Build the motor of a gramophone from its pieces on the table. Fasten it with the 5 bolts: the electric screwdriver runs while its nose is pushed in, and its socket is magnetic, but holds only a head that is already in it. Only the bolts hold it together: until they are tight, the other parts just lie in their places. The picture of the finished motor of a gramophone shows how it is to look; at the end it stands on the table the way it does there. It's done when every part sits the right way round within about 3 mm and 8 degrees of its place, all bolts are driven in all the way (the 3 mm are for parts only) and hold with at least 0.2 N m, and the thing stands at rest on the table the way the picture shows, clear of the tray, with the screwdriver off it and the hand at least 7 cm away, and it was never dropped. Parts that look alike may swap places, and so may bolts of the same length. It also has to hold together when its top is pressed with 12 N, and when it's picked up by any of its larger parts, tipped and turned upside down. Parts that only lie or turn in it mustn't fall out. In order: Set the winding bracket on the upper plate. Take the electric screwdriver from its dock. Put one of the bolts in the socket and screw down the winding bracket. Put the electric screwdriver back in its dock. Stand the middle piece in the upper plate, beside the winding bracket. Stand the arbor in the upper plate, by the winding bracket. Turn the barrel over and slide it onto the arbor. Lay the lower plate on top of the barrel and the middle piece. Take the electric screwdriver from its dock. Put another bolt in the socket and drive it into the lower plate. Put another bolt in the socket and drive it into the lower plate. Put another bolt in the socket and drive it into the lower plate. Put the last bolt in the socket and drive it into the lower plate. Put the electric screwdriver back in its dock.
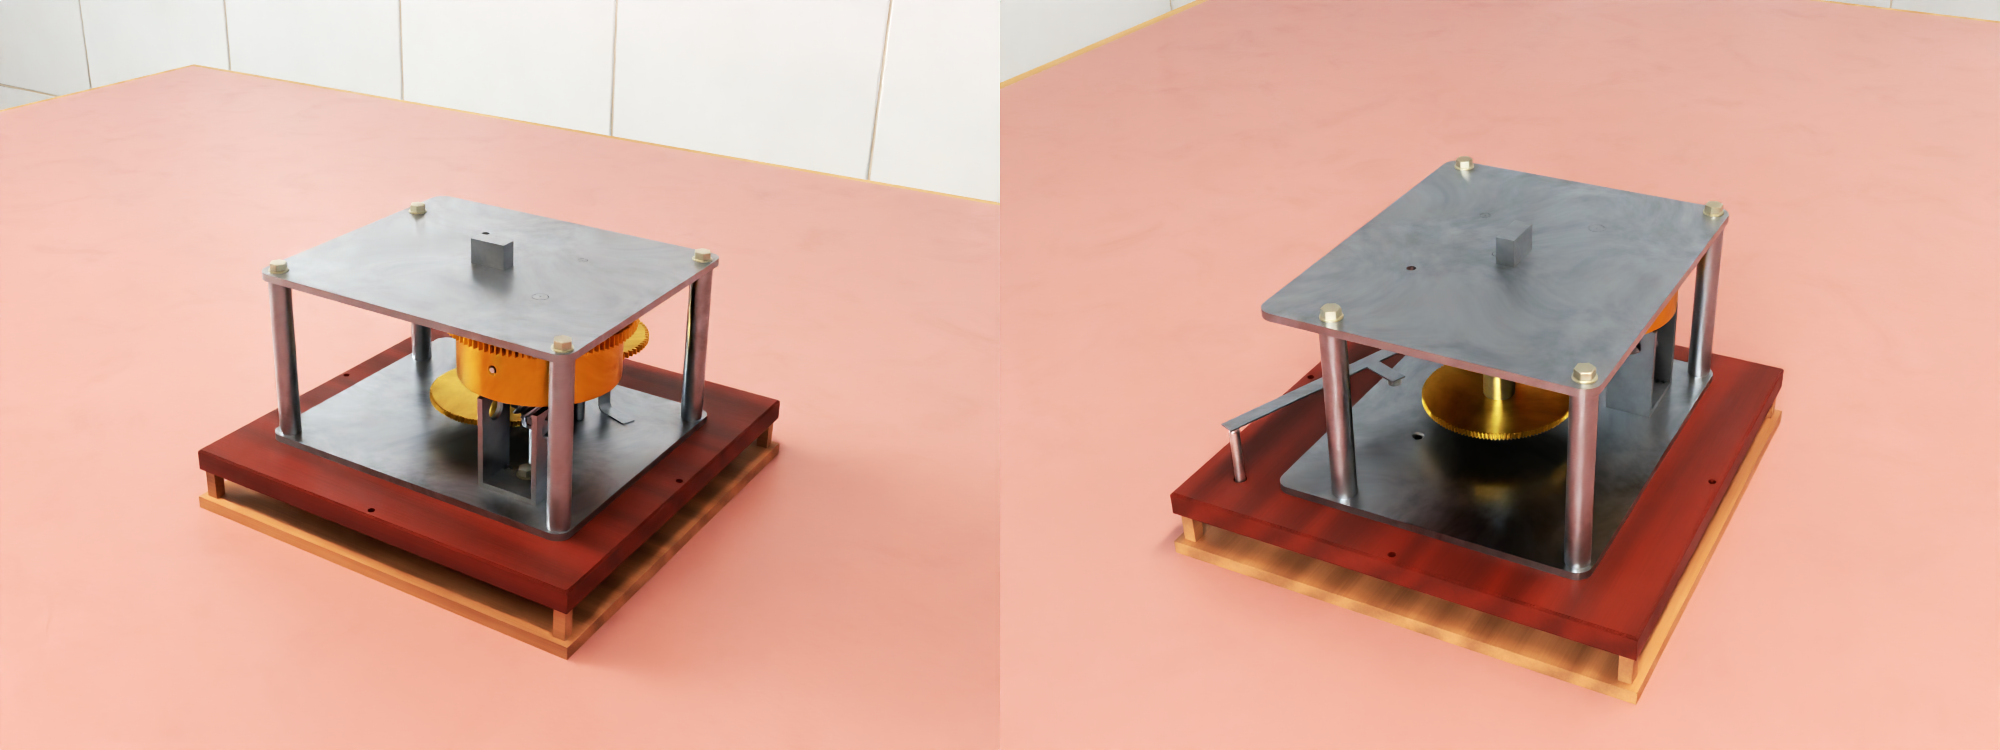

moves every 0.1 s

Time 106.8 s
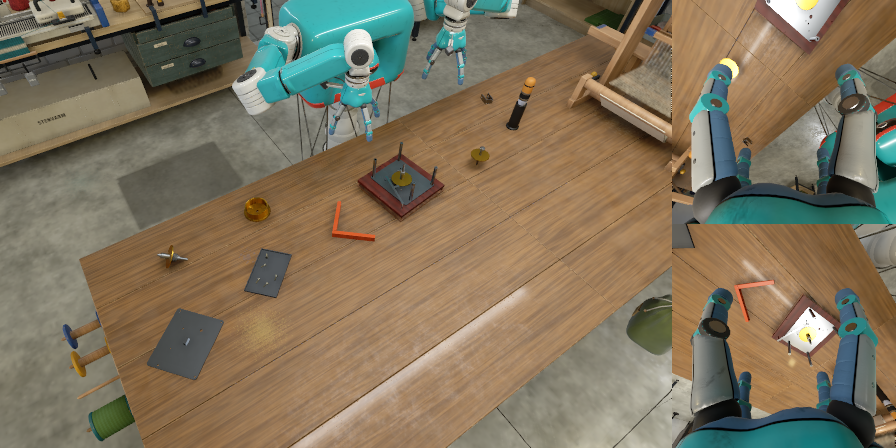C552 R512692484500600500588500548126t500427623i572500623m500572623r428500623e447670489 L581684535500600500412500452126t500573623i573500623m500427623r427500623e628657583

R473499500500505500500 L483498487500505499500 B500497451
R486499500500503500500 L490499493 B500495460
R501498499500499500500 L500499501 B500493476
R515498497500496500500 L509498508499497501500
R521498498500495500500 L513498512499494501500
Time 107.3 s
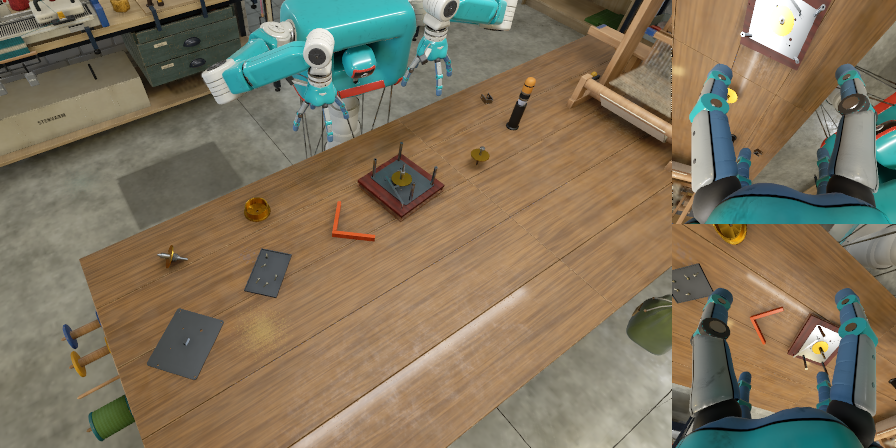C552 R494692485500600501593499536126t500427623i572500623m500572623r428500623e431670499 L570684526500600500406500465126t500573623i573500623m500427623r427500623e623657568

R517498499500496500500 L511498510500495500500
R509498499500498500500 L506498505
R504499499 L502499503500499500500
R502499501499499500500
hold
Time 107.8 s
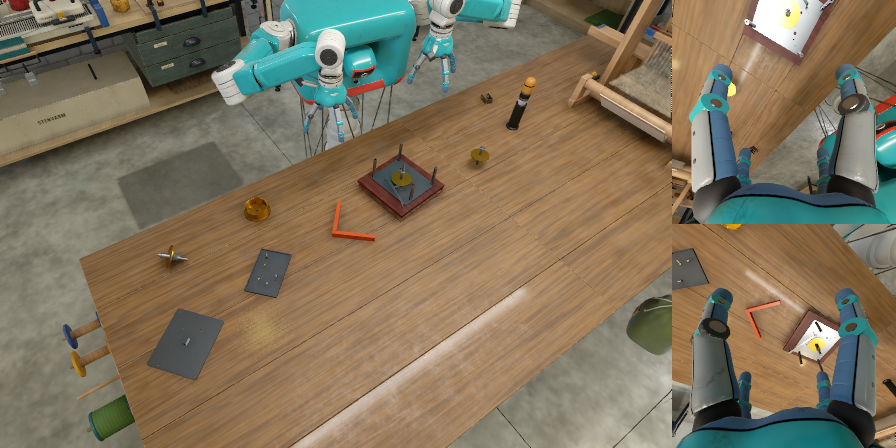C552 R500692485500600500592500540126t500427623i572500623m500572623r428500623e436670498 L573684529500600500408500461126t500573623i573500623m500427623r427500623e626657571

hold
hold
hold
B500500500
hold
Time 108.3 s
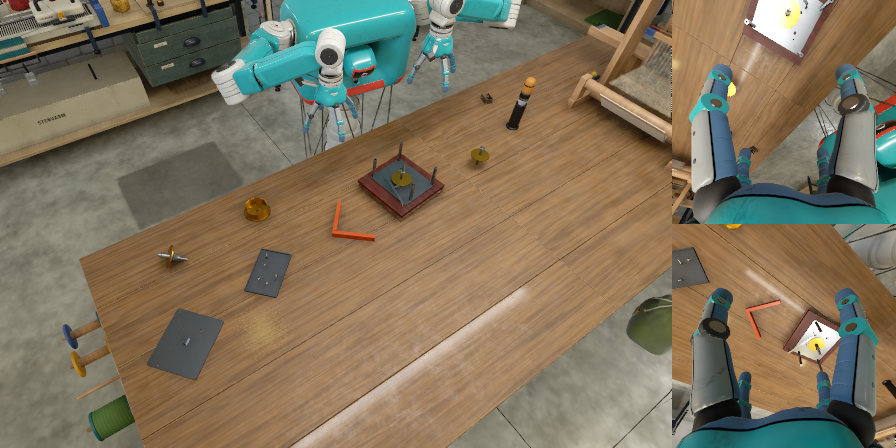C552 R500692485500600500592500540126t500427623i572500623m500572623r428500623e436670499 L573684529500600500408500461126t500573623i573500623m500427623r427500623e626657571

hold
hold
hold
hold
hold
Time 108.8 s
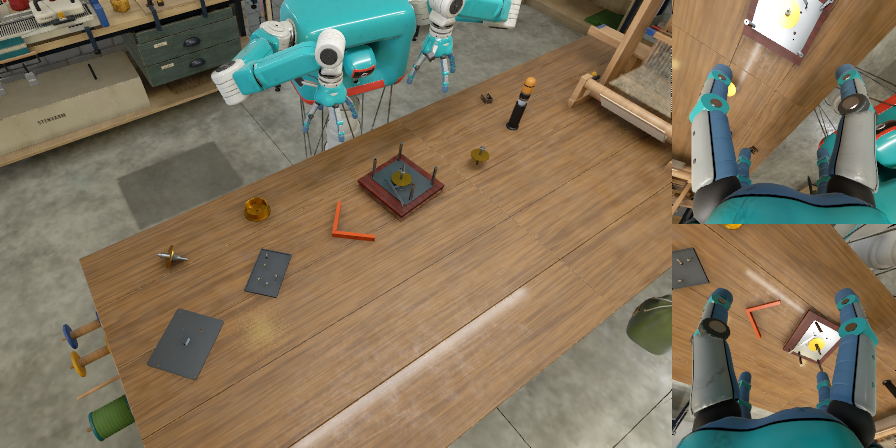C552 R499692485500600500592500540126t500427623i572500623m500572623r428500623e436670498 L573684529500600500408500461126t500573623i573500623m500427623r427500623e626657571

hold
hold
hold
hold
hold
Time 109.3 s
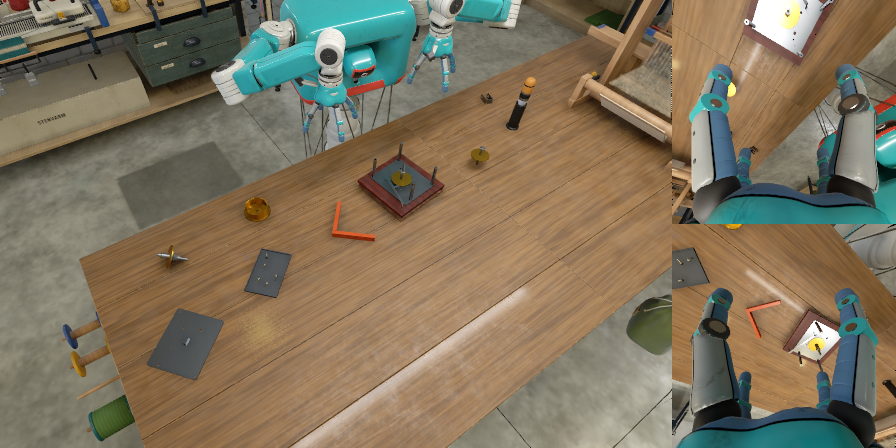C552 R500692485500600500592500540126t500427623i572500623m500572623r428500623e436670498 L573684529500600500408500461126t500573623i573500623m500427623r427500623e626657571

hold
hold
hold
hold
hold
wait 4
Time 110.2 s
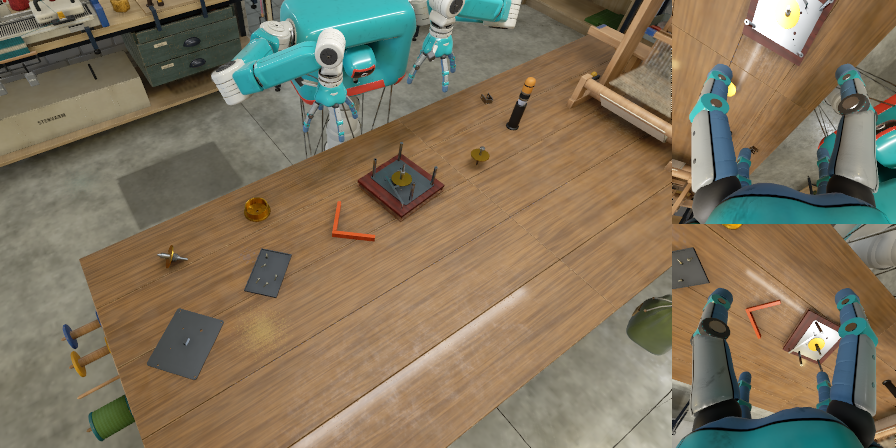C552 R500692485500600500592500540126t500427623i572500623m500572623r428500623e436670498 L573684529500600500408500461126t500573623i573500623m500427623r427500623e626657571

hold
hold
hold
hold
hold
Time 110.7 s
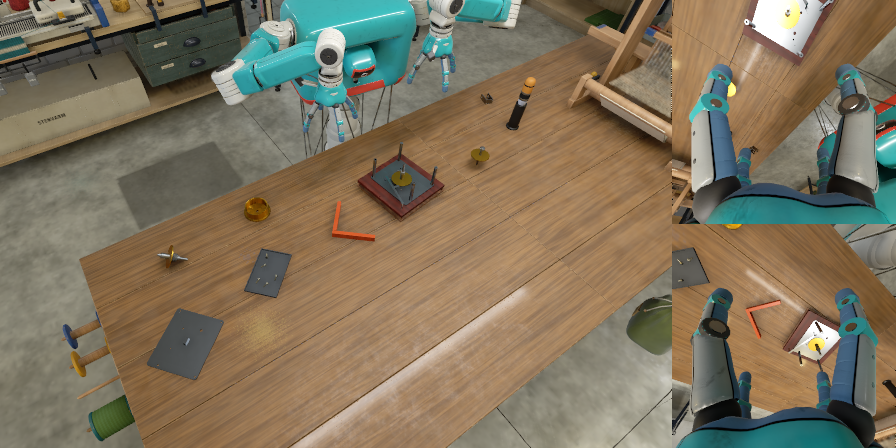C552 R500692485500600500592500540126t500427623i572500623m500572623r428500623e436670498 L573684529500600500408500461126t500573623i573500623m500427623r427500623e626657571

hold
hold
hold
hold
hold
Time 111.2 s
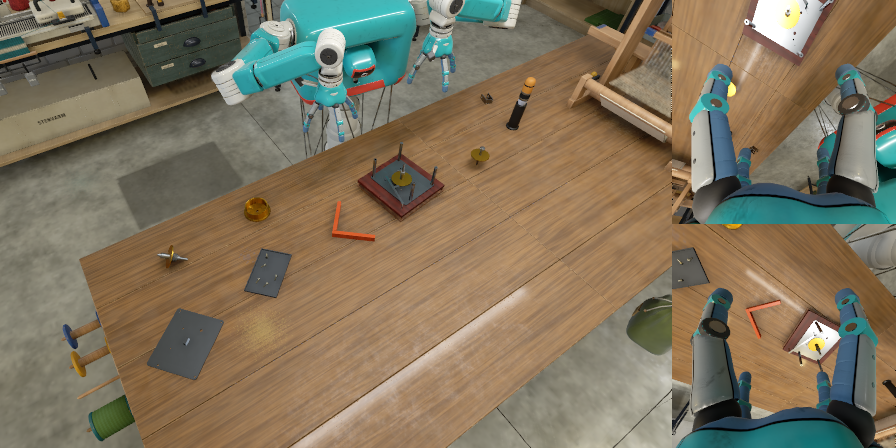C552 R500692485500600500592500540126t500427623i572500623m500572623r428500623e436670498 L573684529500600500408500461126t500573623i573500623m500427623r427500623e626657571

hold
hold
hold
hold
hold
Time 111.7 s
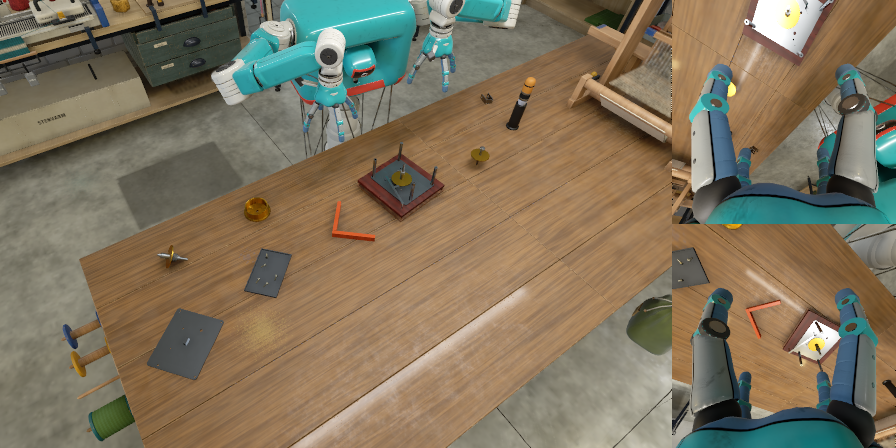C552 R500692485500600500592500540126t500427623i572500623m500572623r428500623e436670498 L573684529500600500408500461126t500573623i573500623m500427623r427500623e626657571

hold
hold
hold
hold
hold
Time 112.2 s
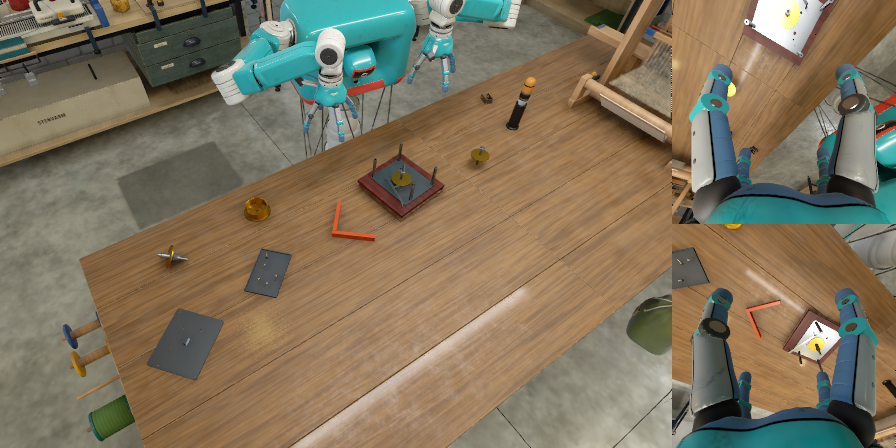C552 R500692485500600500592500540126t500427623i572500623m500572623r428500623e436670498 L573684529500600500408500461126t500573623i573500623m500427623r427500623e626657571

hold
hold
hold
hold
hold
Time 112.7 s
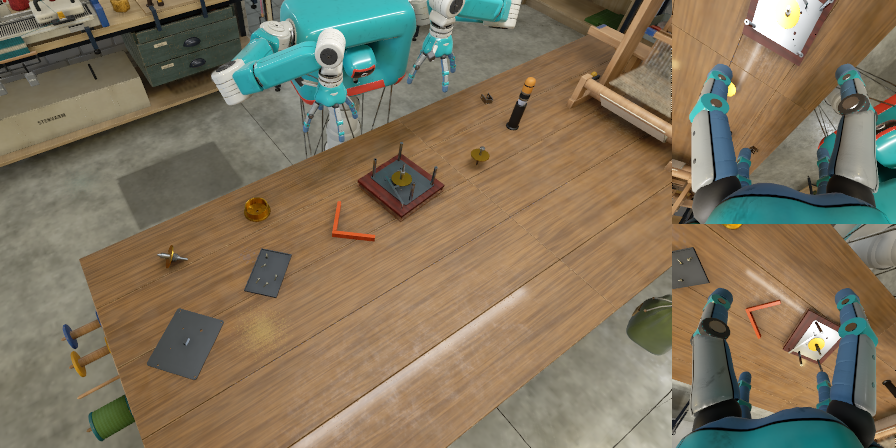C552 R500692485500600500592500540126t500427623i572500623m500572623r428500623e436670498 L573684529500600500408500461126t500573623i573500623m500427623r427500623e626657571

hold
hold
hold
hold
hold
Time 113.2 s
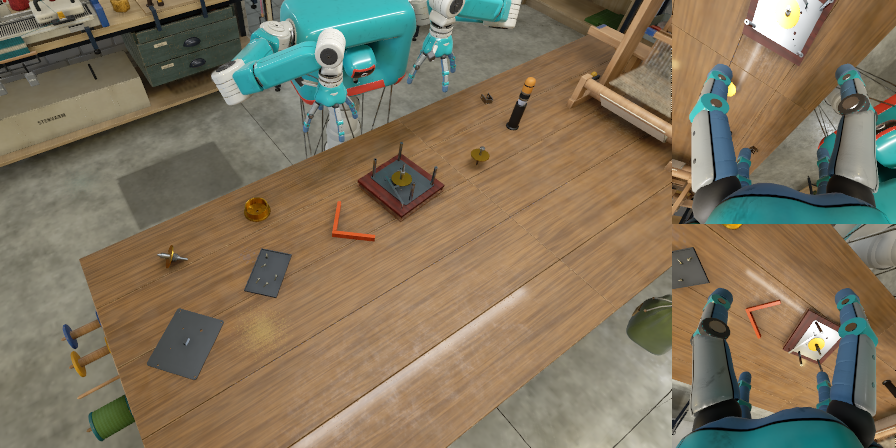C552 R500692485500600500592500540126t500427623i572500623m500572623r428500623e436670498 L573684529500600500408500461126t500573623i573500623m500427623r427500623e626657571

Li501500500r499500500
Li507500497r493500497
Li513500493r487500493
Li519500488r481500488
hold
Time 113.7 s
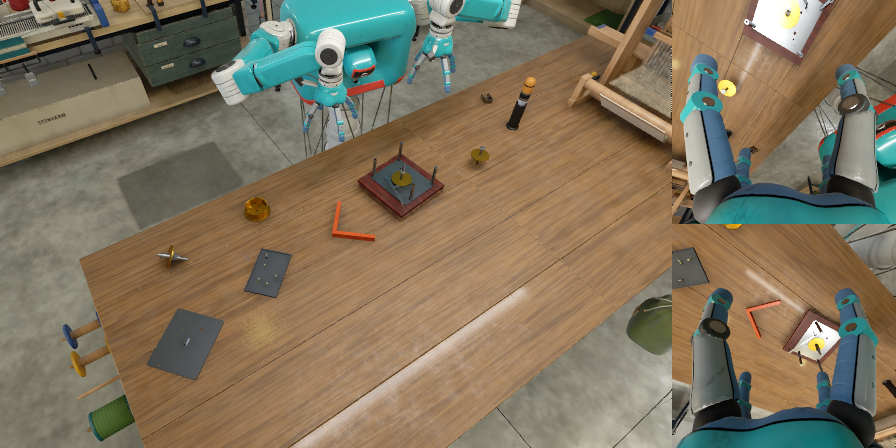C552 R500692485500600500592500540126t500427623i572500623m500572623r428500623e436670498 L573684529500600500408500461126t500573623i587500615m500427623r413500615e626657571

Li511500492r488500491
Li507500495
hold
hold
hold
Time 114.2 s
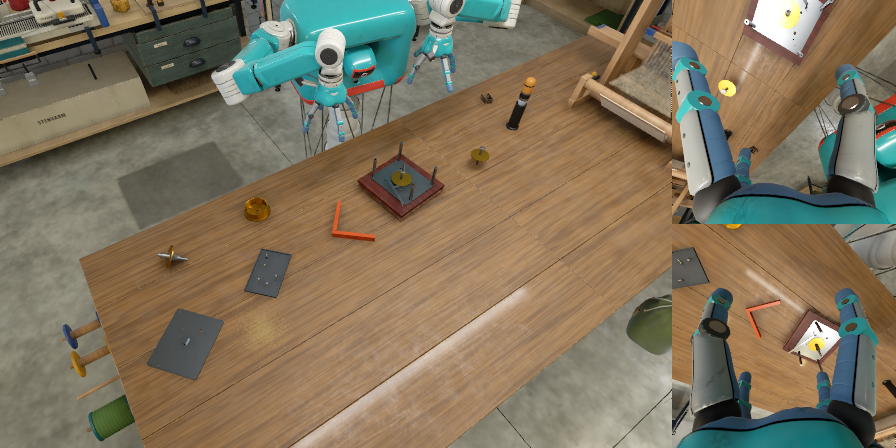C552 R500692485500600500592500540126t500427623i572500623m500572623r428500623e436670498 L573684529500600500408500461126t500573623i596500609m500427623r404500609e626657571

hold
hold
hold
hold
hold
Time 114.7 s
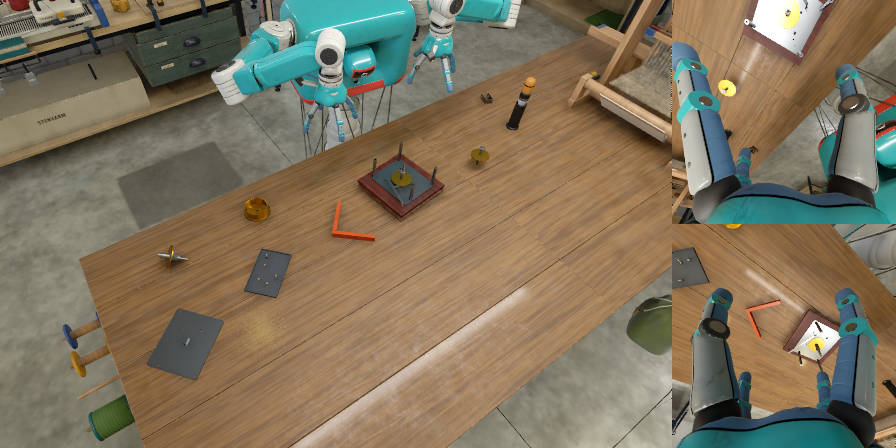C552 R500692485500600500592500540126t500427623i572500623m500572623r428500623e436670498 L573684529500600500408500461126t500573623i595500610m500427623r404500609e626657571

L502499503500499500500t500499501m500502501
L509501508500494500500t500495502i500500499m500508503r501500501e510495511
L518503515500488500500t500489503i498500502m500516504r504500504e519489522
L528506523500481500500t500481504i497500503m500529505r505500504e527484536
L536509529500476500500t500483503i495500504m500527503r505500504e530483547
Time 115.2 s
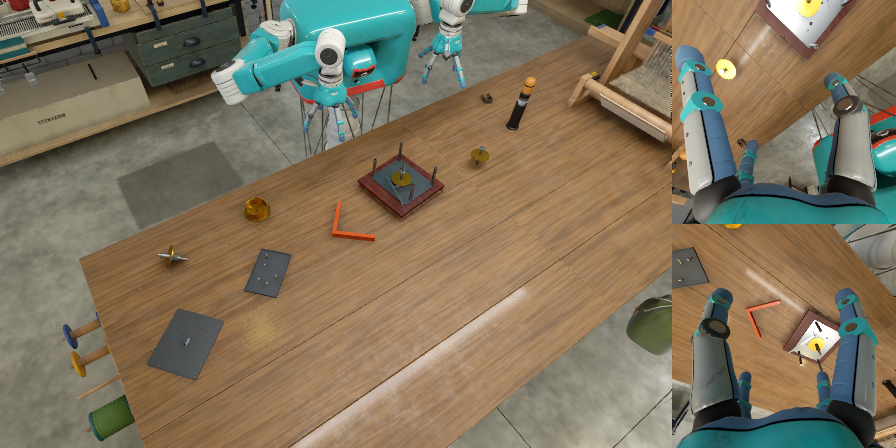C552 R500692485500600500592500540126t500427623i572500623m500572623r428500623e436670498 L583687536500600500419500441097t500558627i592500612m500447628r408500612e634653580

L539510533500473500500t500479501i495500504m500531499r505500504
L539510535500472500500t500487499i494500504m500519497r505500504
L539510535500473500500t500486496i495500503m500520492r506500504
L539510535500473500500t500503496i508500493m500485496r493500494e521503552
L539510535500472500500t500515497m500472498
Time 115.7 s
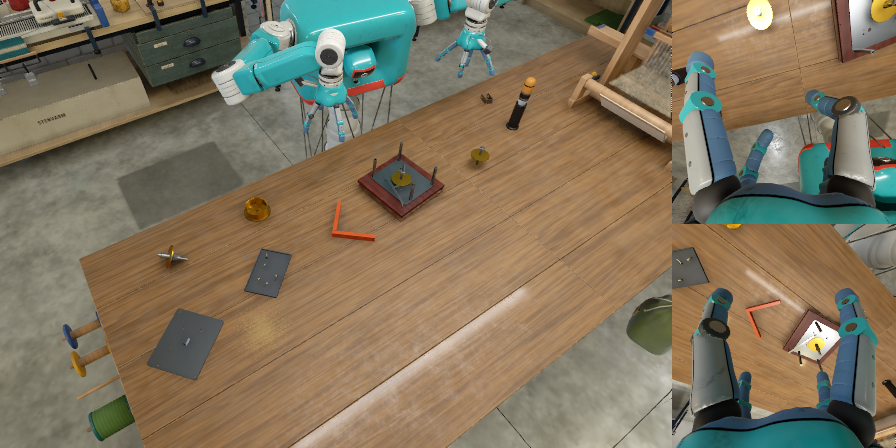C552 R500692485500600500592500540126t500427623i572500623m500572623r428500623e436670498 L603693553500600500456500410054t500540625i587500616m500473623r413500616e649653608

L538509535500472500500t500496499m500494500
L538510536501473500500t500495499m500498499
L538511536501473500500t500504499m500493499
L538510534500472500500i501500499
L538509534500472500500t500502500m500497500
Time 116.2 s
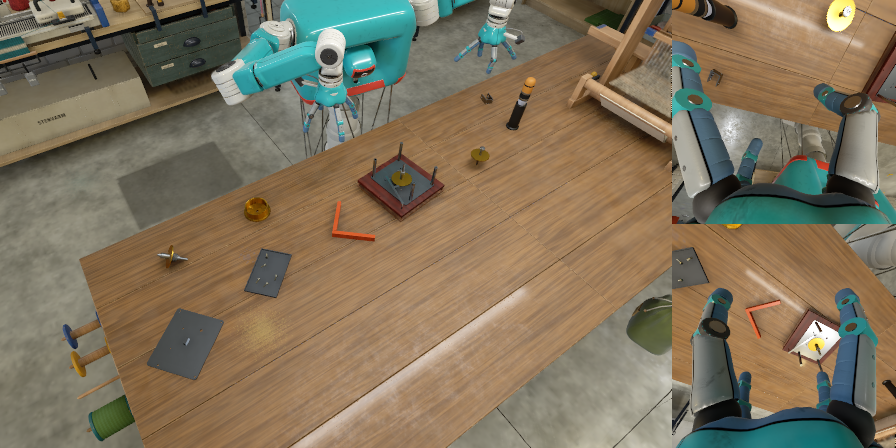C552 R500692485500600500592500540126t500427623i572500623m500572623r428500623e436670498 L625700572500600500508500400084t500549624i596500609m500452624r404500609e653656638

L535510536500472500500t500501500m500498500
L531511539500472499500t500496500m500503500
L528511544501472499500t500494499i499500501m500509499r501500501
L525511547501473500500t500487498i497500503m500519497r505500504
L522514546500472500500t500478496i496500504m500531493e473504546
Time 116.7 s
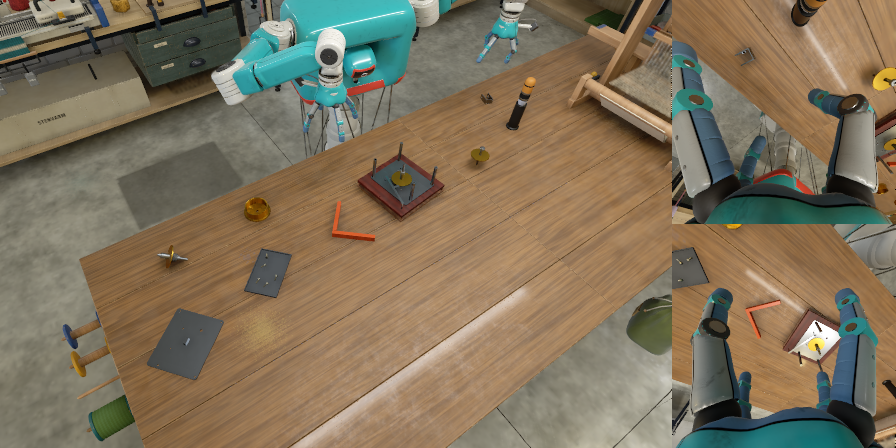C552 R500692485500600500592500540126t500427623i572500623m500572623r428500623e436670498 L644708597500600500563500422062t500539622i595500610m500463622r406500611e644658667

L519519544500470500500t500477494i495500504m500530491r505500504
L515528538500470500500t500504501i502500498m500492502r496500497
L513538532501470500500t500510503m500485505
L511545526500471499500t500511504e487498513
L509549521500471499500t500500501m500496501
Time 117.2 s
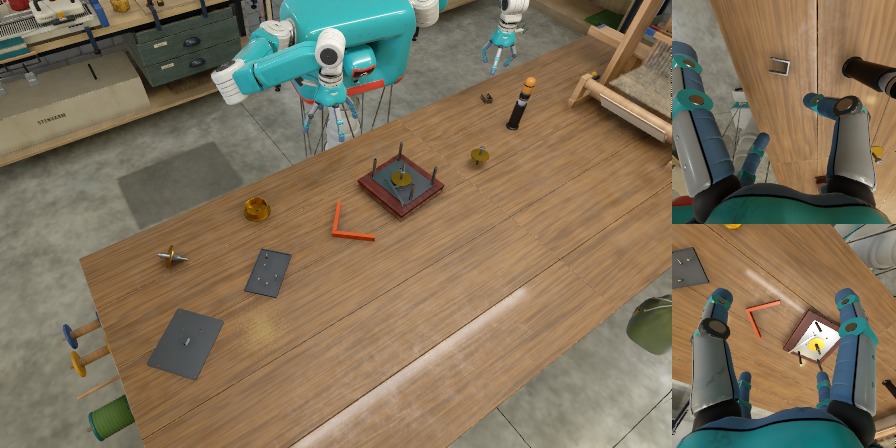C552 R500692485500600500592500540126t500427623i572500623m500572623r428500623e436670498 L652728615500600500595500469058t500536623i596500609m500465623r404500608e632658682

L507549517500472500500
L505548515500473500500t500496500m500504500e505500493
L504546512500474499500t500496499i500500501m500506499r501500500
L504541509500476499500t500490497i497500503m500515496r503500503
L502530505500482500500t500482494i495500504m500526490r505500504
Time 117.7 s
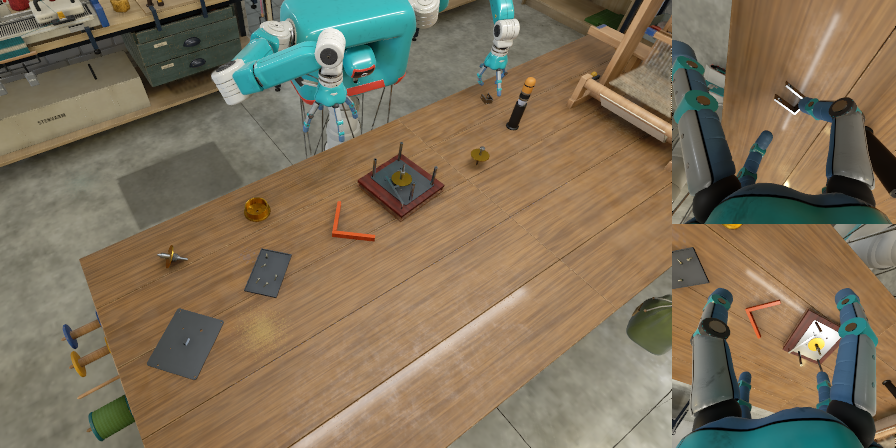C552 R500692485500600500592500540126t500427623i572500623m500572623r428500623e436670498 L655754621500600500598500518039t500527621i595500610m500475621r405500610e635658678

L501519502500489500500t500478491i493500506m500530486r505500504
L500509501500495500500t500506503i503500497m500491504r498500498
Li507500494r494500494
Lt500515506i507500494
Li503500497
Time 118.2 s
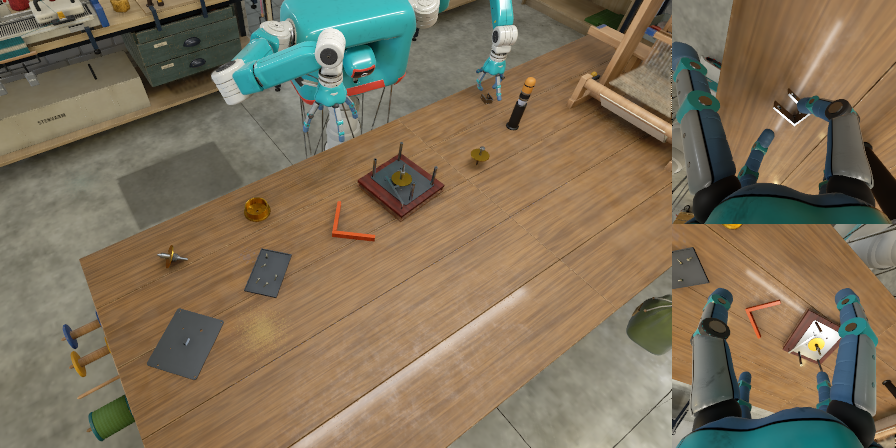C552 R500692485500600500592500540126t500427623i572500623m500572623r428500623e436670498 L655758622499600500597501525040t500528623i595500610m500474623r407500611e638658675

Lt500501500i501500499r497500497
Lr497500497
Li501500499
hold
hold
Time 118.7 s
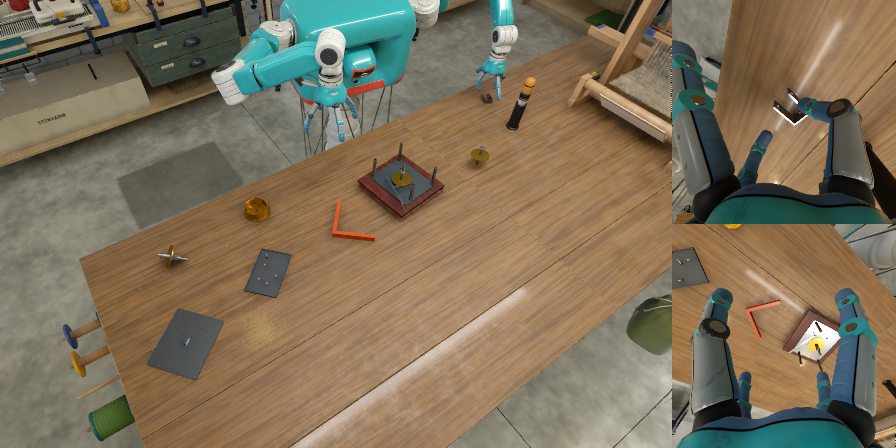C552 R500692485500600500592500540126t500427623i572500623m500572623r428500623e436670498 L655758622499600500597500524045t500529623i596500609m500471623r407500611e638658675

hold
hold
hold
hold
hold
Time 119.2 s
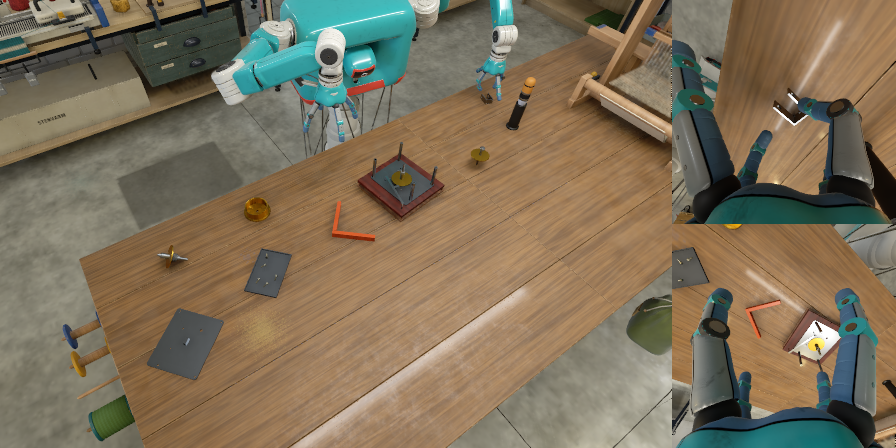C552 R500692485500600500592500540126t500427623i572500623m500572623r428500623e436670498 L655758622499600500597500524045t500529623i596500608m500471623r407500611e638658675

hold
hold
hold
hold
hold
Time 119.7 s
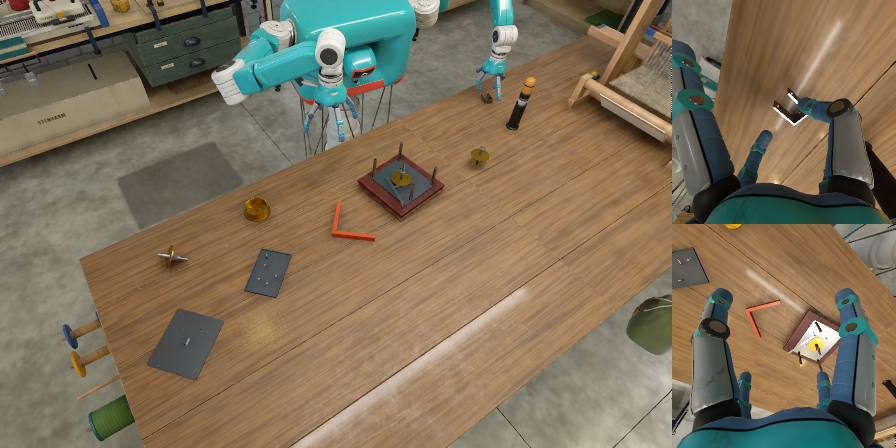C552 R500692485500600500592500540126t500427623i572500623m500572623r428500623e436670498 L655758622499600500597500524045t500529623i596500608m500471623r407500611e638658675

hold
hold
hold
hold
hold
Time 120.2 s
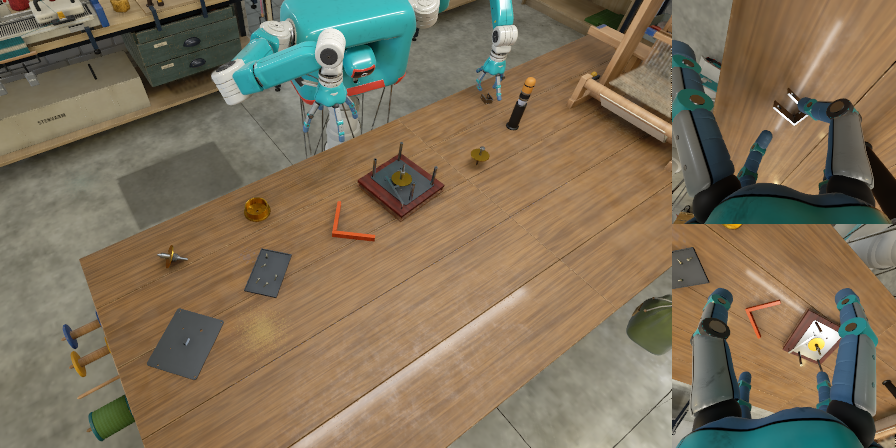C552 R500692485500600500592500540126t500427623i572500623m500572623r428500623e436670498 L655758622499600500597500524045t500529623i596500608m500471623r407500611e638658675

hold
hold
hold
hold
hold
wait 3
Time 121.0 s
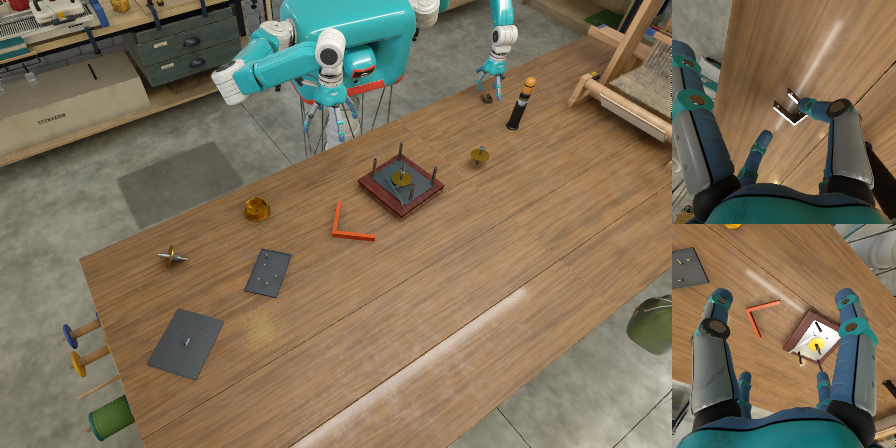C552 R500692485500600500592500540126t500427623i572500623m500572623r428500623e436670498 L655758622499600500597500524045t500529623i596500608m500471623r407500611e638658675

hold
hold
hold
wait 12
L501504501
L502512502500499500500
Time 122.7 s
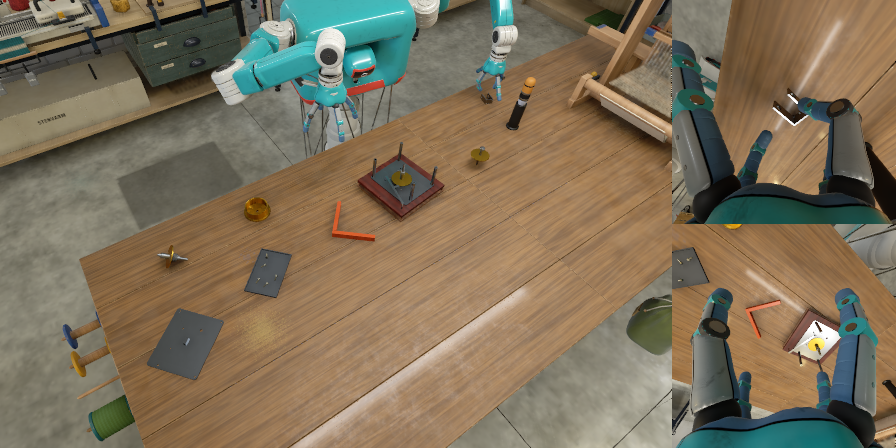C552 R500692485500600500592500540126t500427623i572500623m500572623r428500623e436670498 L655759622499600500597501524045t500529623i596500608m500471623r407500611e639658674

L502517503
L501519502
L500515501
L499510501
L499505501
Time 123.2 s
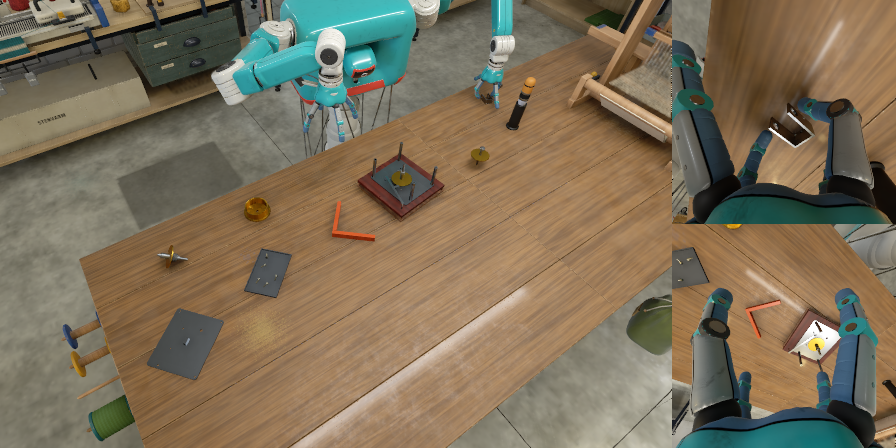C552 R500692485500600500592500540126t500427623i572500623m500572623r428500623e436670498 L656768622499600500597501525045t500529623i596500608m500471623r407500611e643660669

hold
hold
hold
hold
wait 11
Lt500493500m500505500
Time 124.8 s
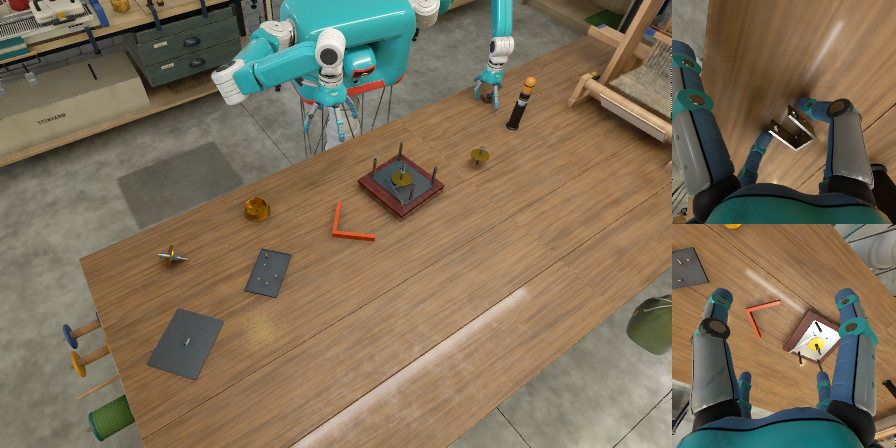C552 R500692485500600500592500540126t500427623i572500623m500572623r428500623e436670498 L656769622499600500597500525045t500529623i596500608m500471623r407500611e643661669

Lt500490500
Lt500495500m500506500
Lt500495500m500506500
Lt500498500m500506500
Lt500496499i499500501m500504498r497500497
